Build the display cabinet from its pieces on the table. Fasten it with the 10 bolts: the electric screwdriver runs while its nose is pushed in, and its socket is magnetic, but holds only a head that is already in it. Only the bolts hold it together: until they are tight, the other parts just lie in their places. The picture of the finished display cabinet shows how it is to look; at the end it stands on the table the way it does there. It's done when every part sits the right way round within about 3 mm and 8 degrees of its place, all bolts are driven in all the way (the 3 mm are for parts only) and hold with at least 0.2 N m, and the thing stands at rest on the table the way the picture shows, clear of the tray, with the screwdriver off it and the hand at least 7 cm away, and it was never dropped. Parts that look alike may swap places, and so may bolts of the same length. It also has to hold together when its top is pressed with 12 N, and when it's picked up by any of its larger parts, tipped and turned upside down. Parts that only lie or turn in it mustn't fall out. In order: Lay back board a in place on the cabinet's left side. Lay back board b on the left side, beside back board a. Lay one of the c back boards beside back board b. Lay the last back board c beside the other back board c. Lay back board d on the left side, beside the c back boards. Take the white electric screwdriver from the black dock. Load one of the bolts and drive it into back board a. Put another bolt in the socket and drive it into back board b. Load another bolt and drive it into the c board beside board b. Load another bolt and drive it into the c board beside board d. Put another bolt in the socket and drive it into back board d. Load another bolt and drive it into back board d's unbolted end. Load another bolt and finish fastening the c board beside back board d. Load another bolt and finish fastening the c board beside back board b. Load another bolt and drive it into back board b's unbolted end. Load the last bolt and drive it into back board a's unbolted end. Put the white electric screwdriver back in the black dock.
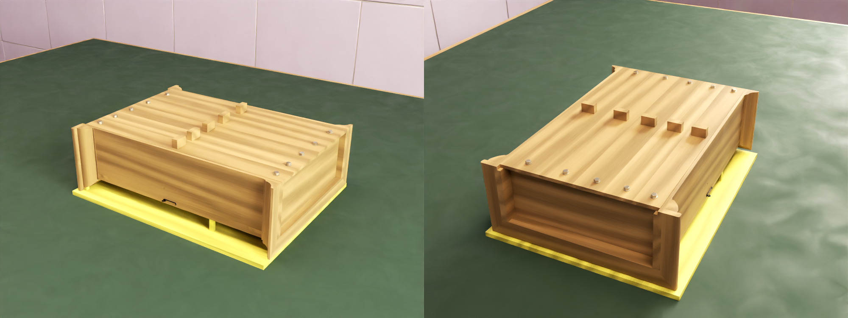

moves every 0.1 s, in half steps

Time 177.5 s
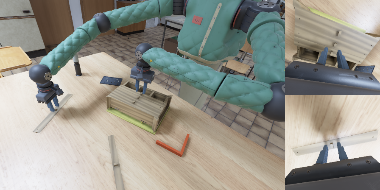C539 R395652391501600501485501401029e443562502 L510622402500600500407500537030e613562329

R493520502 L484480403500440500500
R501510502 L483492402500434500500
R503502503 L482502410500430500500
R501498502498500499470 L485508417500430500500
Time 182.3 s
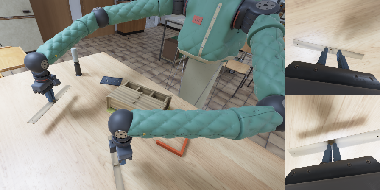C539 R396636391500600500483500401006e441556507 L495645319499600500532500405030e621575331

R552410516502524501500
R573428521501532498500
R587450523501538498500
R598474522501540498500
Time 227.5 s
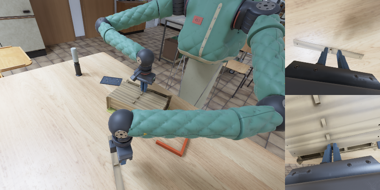C539 R517631416506599511412500547006e443572516 L495645319499600500532500405030e621575331

R503500495496500501500
R506502493493500502500
R506502493493500504500
R508502494491500504500
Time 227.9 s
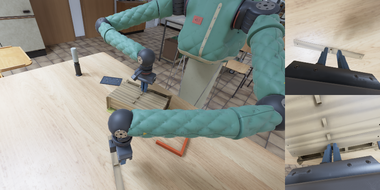C539 R517631416505600508412500547006e443572516 L495645320499600500532500405030e620576331

R506502493491500504500
R503500497491500504500
R500502500489500503500
R497502503491500504500
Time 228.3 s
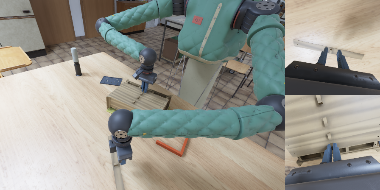C539 R518632415502600501412501547006e443573518 L495645319499600500532500405030e621576331

R495500505
R497500503
R500502500
hold
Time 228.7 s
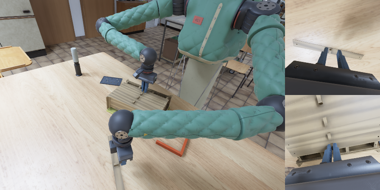C539 R518632416501600500412501547006e443573519 L495645319499600500532500405030e621576331

hold
hold
hold
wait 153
R499502502498500499523
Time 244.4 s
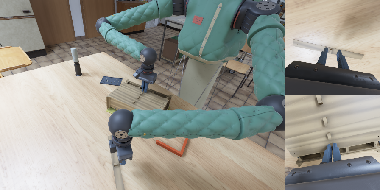C539 R518632416501600500412501547006e443573519 L495645319499600500532500405030e621576331

hold
hold
hold
R501498502
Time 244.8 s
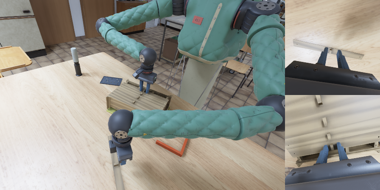C539 R517632415501600499412501547029e443573519 L495645319499600500532500405030e621576331

R501488502 L496502501
R499474504 L490510499
R491456510 L482518499
R482446520 L478524498
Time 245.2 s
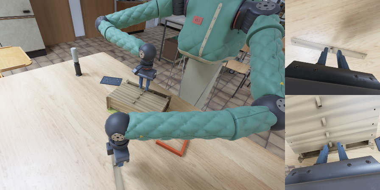C539 R516627416501600499412501547029e442571520 L492648319499600500532500405030e618577333

R463450540e483462547 L477528500
R440464561 L484530500
R431480575 L491522502
R433494581 L499514502
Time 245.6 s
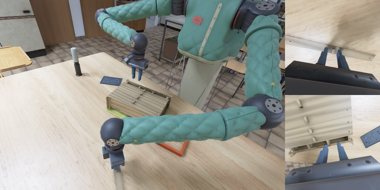C539 R505620428501600499412502547029e438563538 L488655318499600500532500405030e613579335

R427502580502500501500 L502506501
R426506576e503472604 L502500499500502500470
R426508576
R428510578
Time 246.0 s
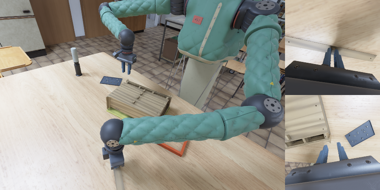C539 R486622448501600499412501547029e439556564 L488656318499600500531500405007e613580336

R430508577
R425504579
R425502579e524464589
R428504576499500502480
